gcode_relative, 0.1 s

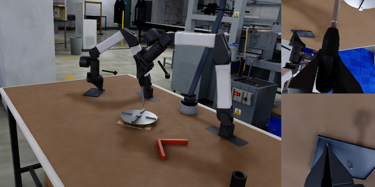R 277 -521 15, 0 -1 -100, 31 95 -1, 1. L 280 -100 206, 35 -60 -72, 87 50 1, 29. Camera 1032 922 531, -57 -76 -31, -81 58 6

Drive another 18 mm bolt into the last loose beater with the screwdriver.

T1 G91 G1 X0.0 Y0.0 Z0.0 A0.0 B0.0 C0.2 S0.0
T2 G91 G1 X0.0 Y0.0 Z-0.5 A0.0 B0.0 C0.0 S18.0
